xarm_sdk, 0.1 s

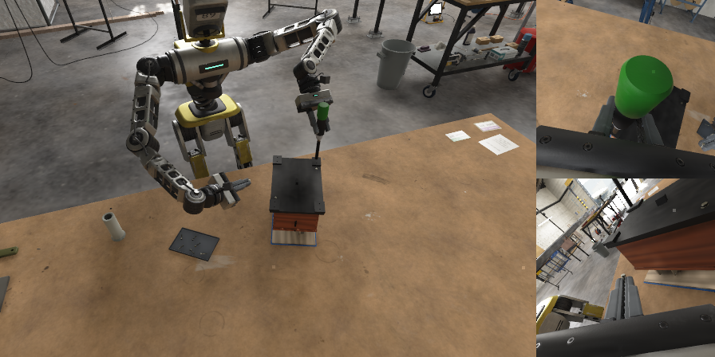R 521 -75 165, -24 93 -28, 90 11 -42, 2. L 563 187 328, 78 -13 -61, -17 -98 -1, 29. Base. Camera 1238 -380 960, -62 34 -71, 48 88 0
right.set_servo_cartesian([520.7, -74.8, 165.4, -124.2, -59.8, 45.0])
right.set_gripper_position(14)
left.set_servo_cartesian([563.0, 186.7, 328.2, -179.5, -52.5, -10.4])
left.set_gripper_position(224)
base.move(0.0, 0.0, 0.0)

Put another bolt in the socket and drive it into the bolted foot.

right.set_servo_cartesian([520.3, -62.2, 174.0, -125.2, -68.6, 47.9])
right.set_gripper_position(25)
left.set_servo_cartesian([564.4, 187.2, 323.3, -179.9, -52.4, -10.1])
left.set_gripper_position(1)
